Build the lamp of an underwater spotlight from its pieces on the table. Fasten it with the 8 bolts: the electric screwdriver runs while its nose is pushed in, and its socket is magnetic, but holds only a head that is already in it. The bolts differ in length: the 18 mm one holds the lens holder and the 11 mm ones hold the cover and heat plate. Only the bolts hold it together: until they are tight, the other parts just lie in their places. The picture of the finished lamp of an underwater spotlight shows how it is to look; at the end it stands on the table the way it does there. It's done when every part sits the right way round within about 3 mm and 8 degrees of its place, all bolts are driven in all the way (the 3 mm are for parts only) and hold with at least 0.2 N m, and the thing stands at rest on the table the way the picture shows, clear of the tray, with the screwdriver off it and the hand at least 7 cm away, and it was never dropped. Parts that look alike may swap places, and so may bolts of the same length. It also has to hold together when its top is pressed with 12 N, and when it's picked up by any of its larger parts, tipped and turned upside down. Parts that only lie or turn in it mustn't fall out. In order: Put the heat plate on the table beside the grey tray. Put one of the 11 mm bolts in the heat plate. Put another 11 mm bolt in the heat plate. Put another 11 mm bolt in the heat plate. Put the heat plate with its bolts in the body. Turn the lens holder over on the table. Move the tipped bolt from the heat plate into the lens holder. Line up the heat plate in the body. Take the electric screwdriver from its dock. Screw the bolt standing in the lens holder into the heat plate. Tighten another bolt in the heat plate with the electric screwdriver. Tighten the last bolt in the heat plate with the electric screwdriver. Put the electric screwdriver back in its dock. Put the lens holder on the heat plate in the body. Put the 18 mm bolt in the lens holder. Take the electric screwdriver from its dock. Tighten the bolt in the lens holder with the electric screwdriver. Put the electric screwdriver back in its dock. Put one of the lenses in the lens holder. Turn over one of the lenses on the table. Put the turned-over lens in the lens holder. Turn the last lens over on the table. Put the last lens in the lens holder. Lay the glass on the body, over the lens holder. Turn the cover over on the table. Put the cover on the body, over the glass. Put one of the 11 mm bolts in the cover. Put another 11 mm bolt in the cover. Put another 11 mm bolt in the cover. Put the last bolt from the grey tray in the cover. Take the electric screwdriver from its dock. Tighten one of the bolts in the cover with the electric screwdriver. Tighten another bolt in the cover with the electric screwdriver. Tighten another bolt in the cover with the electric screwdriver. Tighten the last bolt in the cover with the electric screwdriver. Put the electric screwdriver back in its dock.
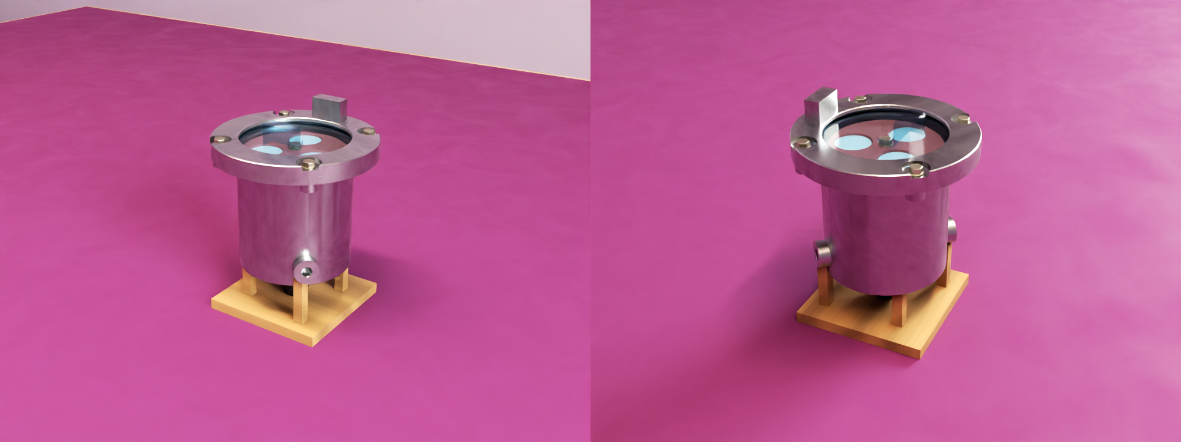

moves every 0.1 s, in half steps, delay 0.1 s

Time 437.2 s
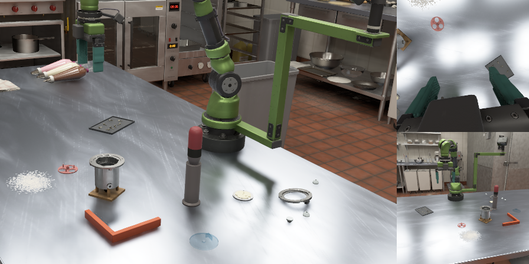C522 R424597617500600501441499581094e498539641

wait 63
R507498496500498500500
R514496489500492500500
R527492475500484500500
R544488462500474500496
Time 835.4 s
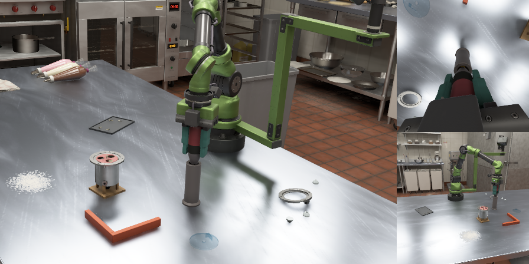C522 R503629545499600500406499534036e506543617

R500430500
R501426502
R498426501
R491430501500502500500
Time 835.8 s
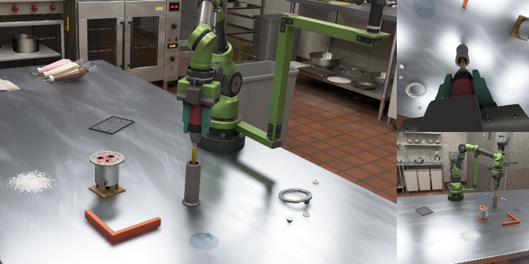C522 R503614545499600500406499534036e509541621

R478438502500504500500
R458454505500508500500
R437472509500512500500
R419490514500514500500
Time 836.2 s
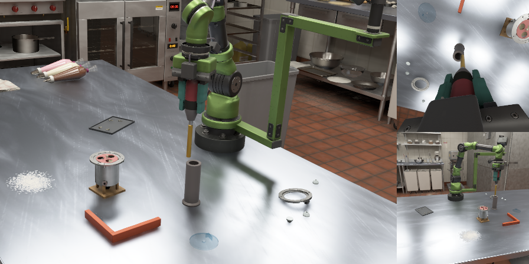C522 R498601546499600500407499537036e509540623

R405500516500516500500
R402504518500518500500
R402504518500516500500
R405502518501516502500
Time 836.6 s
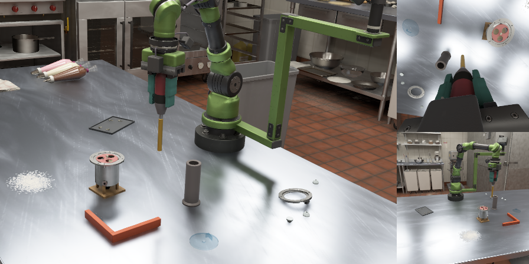C522 R478600550500600500412500548036e504541623

R407502517501516502500
R410500515500516500500
R416502514500516500500
R434508512500512500500
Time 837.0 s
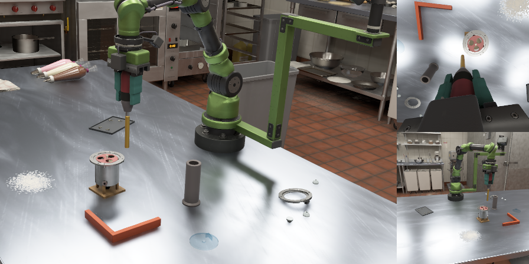C522 R457601553500600501419499559036e496545620

R455512508498508501500
R474510505
R489506502500502500500
R496504500
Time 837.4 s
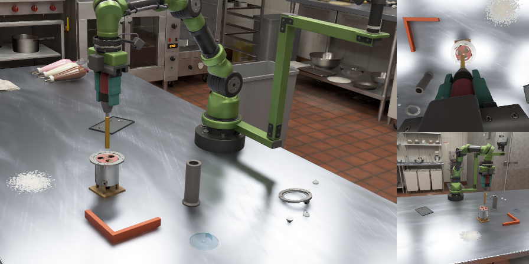C522 R446603555500600500423499564036e491549619

hold
hold
hold
hold
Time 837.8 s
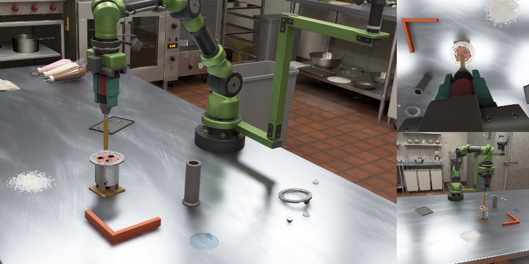C522 R446604555500600501423499564036e490549619

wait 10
R502500499
R503508501
R504514502
R502516503
R501514502
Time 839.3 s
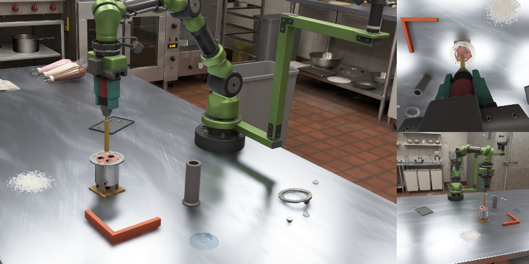C522 R446606555500600501423500564036e490549619

R500510500
R500508500
R501508502
R501510502e494500506
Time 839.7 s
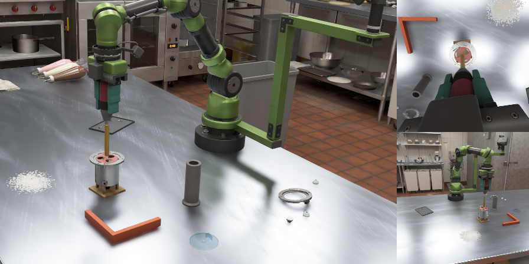C522 R446609556500600500423499564036e490548619

R501514502
R501516502
R501516502
hold
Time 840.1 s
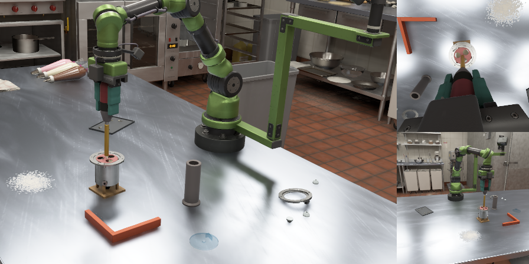C522 R446610556499600500423499564036e490548620

hold
hold
hold
hold
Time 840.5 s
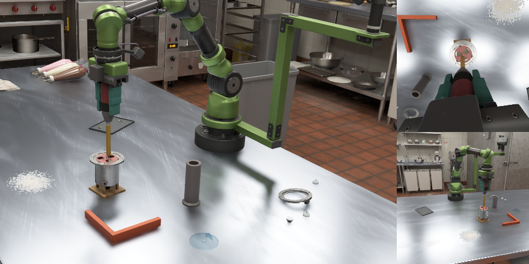C522 R447610556500600500423500564036e490549620

hold
hold
R505510497
R501506497
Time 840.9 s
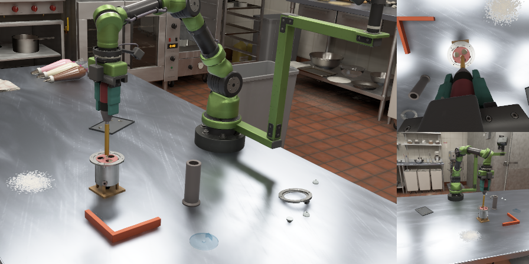C522 R446610556499600502424498564036e490549620

R497498499
R499492503
R501486502
R502478499
